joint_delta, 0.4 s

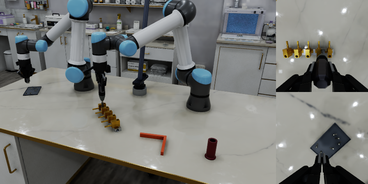R joints -73 -8 137 131 90 31, 290 -721 103, 1 -4 -100, -97 25 -2, 3. L joints 45 17 96 113 90 2, 381 -85 178, 0 0 -100, -67 -74 1, 34. Camera 1453 545 674, -86 -33 -39, -36 93 1

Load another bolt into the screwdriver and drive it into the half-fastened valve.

R566501488409414504497 L502493484476502502466
